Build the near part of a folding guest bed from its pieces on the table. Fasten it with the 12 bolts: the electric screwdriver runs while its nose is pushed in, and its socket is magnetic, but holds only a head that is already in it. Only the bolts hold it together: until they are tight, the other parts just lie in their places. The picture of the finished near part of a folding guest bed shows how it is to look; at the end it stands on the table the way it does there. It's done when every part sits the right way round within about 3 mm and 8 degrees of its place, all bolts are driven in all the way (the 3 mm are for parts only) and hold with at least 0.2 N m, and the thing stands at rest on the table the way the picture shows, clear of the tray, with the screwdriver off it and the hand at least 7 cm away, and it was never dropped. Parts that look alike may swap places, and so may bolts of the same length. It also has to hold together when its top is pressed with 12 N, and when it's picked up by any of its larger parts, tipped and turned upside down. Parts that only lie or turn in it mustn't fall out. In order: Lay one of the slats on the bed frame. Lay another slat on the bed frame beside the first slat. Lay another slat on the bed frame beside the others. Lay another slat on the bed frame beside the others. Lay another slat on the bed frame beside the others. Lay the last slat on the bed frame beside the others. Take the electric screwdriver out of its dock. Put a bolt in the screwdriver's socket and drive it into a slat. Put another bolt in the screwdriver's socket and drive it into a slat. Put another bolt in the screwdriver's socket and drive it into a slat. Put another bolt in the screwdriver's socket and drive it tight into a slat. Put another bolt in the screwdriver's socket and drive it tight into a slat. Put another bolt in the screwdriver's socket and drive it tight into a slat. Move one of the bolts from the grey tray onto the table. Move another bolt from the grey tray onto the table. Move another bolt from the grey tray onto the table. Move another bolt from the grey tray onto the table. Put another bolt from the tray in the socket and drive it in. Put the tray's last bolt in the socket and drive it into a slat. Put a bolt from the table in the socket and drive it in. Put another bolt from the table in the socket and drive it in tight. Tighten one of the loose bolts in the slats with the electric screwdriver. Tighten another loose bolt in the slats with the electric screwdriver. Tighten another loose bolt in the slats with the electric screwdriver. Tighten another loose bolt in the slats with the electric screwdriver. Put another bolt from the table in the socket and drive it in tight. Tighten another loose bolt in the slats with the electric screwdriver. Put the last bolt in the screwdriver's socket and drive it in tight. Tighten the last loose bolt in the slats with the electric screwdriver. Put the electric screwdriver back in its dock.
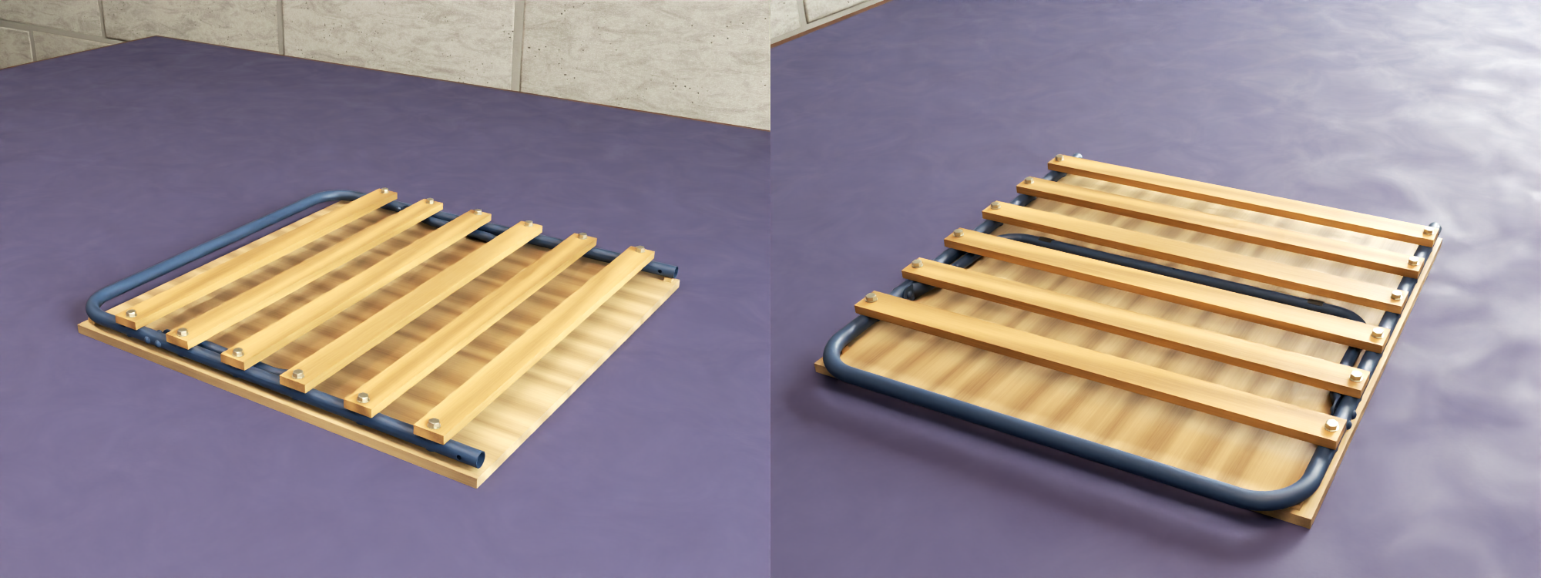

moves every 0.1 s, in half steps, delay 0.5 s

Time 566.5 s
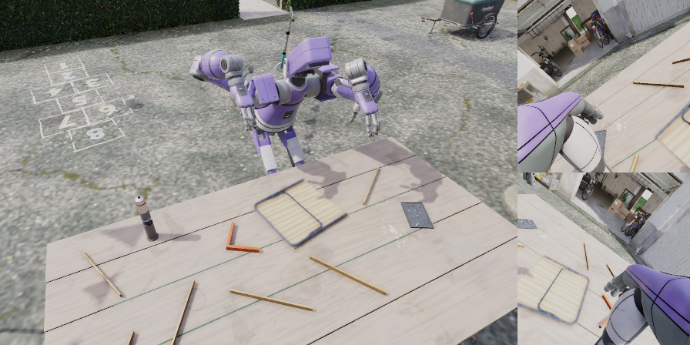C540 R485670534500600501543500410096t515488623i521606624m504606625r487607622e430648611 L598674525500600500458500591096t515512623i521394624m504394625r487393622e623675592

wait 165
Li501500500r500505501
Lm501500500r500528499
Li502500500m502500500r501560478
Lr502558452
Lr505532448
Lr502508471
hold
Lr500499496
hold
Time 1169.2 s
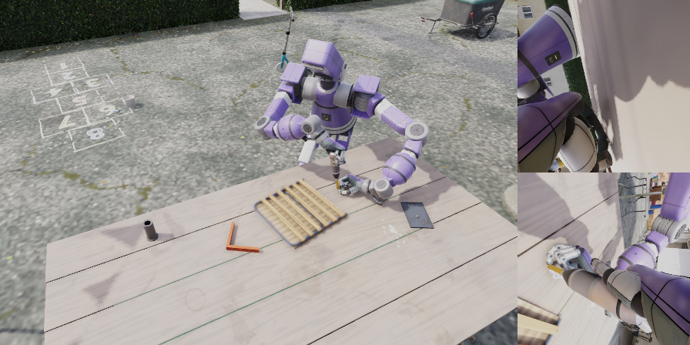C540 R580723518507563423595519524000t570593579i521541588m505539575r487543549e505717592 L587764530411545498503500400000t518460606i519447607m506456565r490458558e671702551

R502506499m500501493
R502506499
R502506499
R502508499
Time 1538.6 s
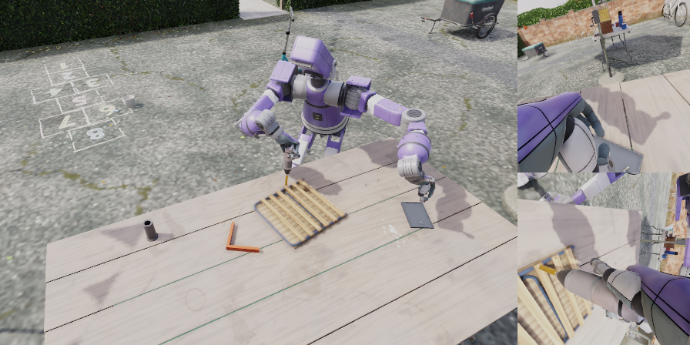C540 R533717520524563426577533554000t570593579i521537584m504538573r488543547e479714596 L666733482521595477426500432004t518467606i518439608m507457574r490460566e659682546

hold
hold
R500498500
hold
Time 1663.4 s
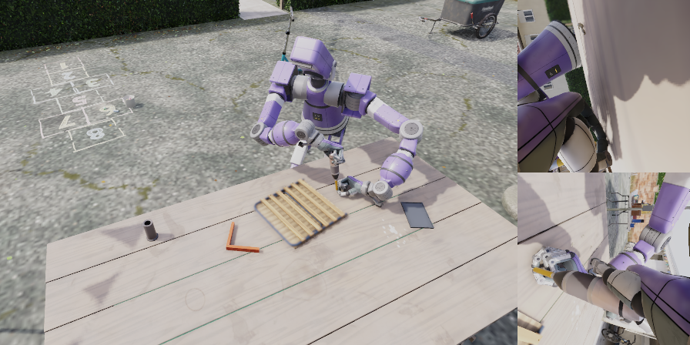C540 R581722516525558423594506535000t571593579i521536583m504538572r488543547e500723588 L586764527411545500500500400000t518460605i519447607m506456567r490458560e663698550

hold
hold
hold
Lt501497499i501503498
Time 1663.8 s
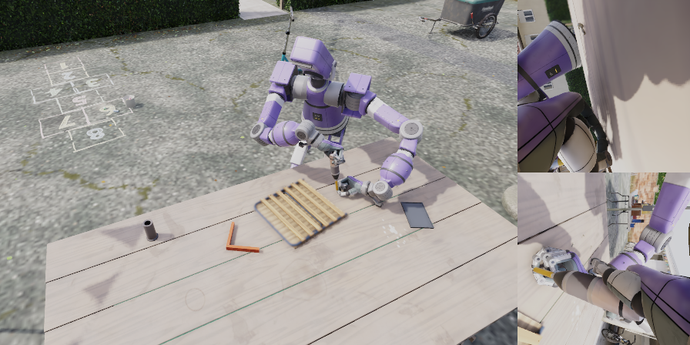C540 R581722516525558423594506535000t571593579i521536583m504538572r488543547e500723588 L586764527411545500500500400000t518460605i519447607m506456567r490458560e663698550

Lt501496499i501504498m500500499r500500498
Lt501496498m500500497
Lr500499497
Lt501495498m500500497
Lm500499498
Lr500499499
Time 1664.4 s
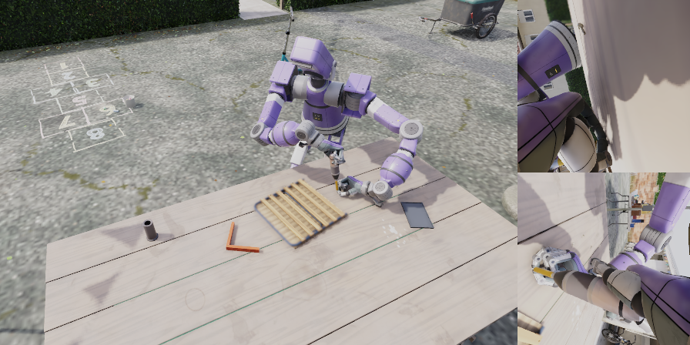C540 R581722516525559423594506535000t571593579i521536583m504538572r488543547e500723588 L586764527411545500500500400000t518459605i519446607m506456567r490458560e663698550

hold
R500502500
R502504499
R502506499
R502508499
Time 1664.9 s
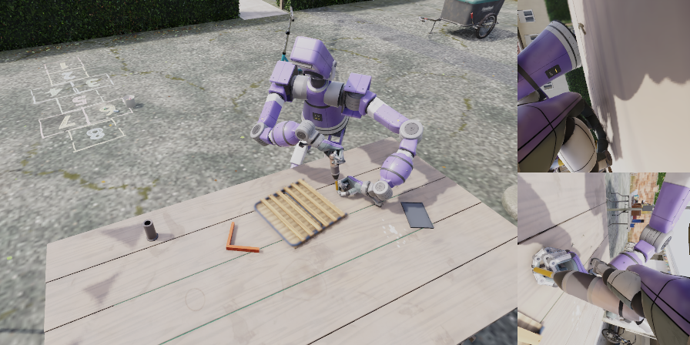C540 R581722516525559423594506535000t571593579i521536583m504538572r488543547e500723587 L586764527411545500500500400000t518459606i519446607m506455563r490457556e663698550

hold
R502506499
hold
hold
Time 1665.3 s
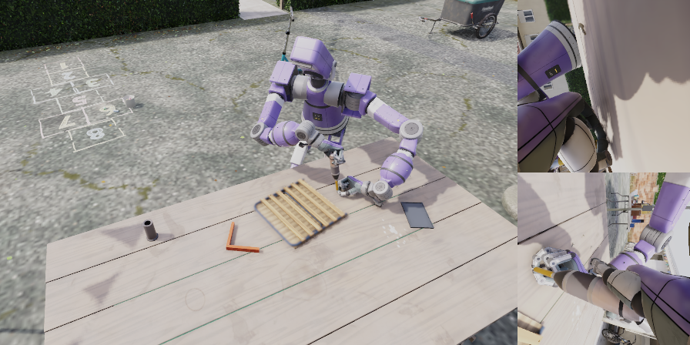C540 R581722516525559423594506535000t571593579i521536583m504538572r488543547e500723587 L586764527411545500500500400000t518459606i519446607m506455563r490457556e663698550

hold
hold
hold
hold
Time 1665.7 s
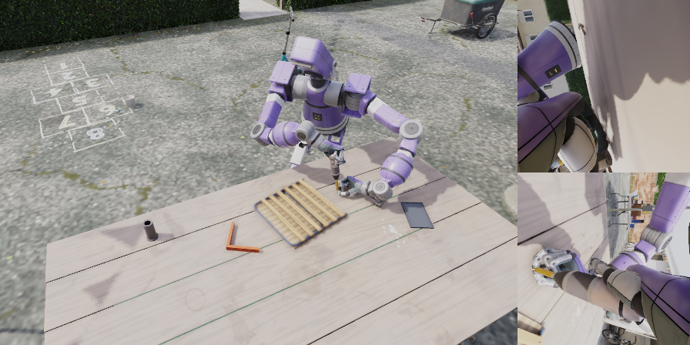C540 R582723516525559423594505535000t571593579i521536583m504538572r488543547e500723588 L586764527411545500500500400000t518459606i519446607m506455563r490457556e663698550

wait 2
R509504500497502508500
R520502504496502515500
R525500506495502518500
R521502503496502515500
R510506489505498506500
R498510472518496496500e507480488
R479512470519496484500e488486497
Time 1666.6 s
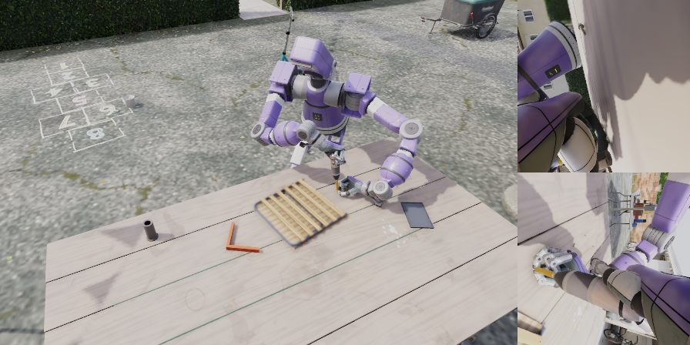C540 R583722516522559423593510534000t571593579i521536583m504538572r488543547e501722586 L586764527411545500500500400000t518459606i519446607m506455563r490457556e663698550

R466512479513498476500
R461510492506500475500
R466510503498502477500
R475506518487504482500m501501494
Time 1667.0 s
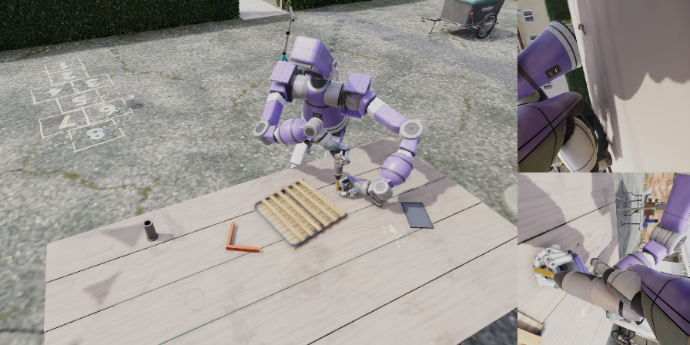C540 R586723515520564426592513536000t571593579i521536583m504538572r488543547e504717583 L586764527411545500500500400000t518459606i519446607m506455563r490457556e663698550

R486502531480506490500
R506496535478508504500
R523494529481508516500
R527496505495502518500
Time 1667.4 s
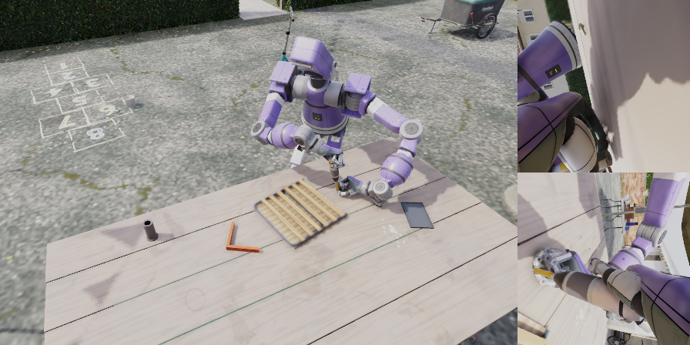C540 R579724512531563429593496537000t571593579i521536583m504538572r488543547e499722587 L586764527411545500500500400000t518459606i519446607m506455563r490457556e663698550

R520502482510498513500
R510504480512498507500
R505504491
hold
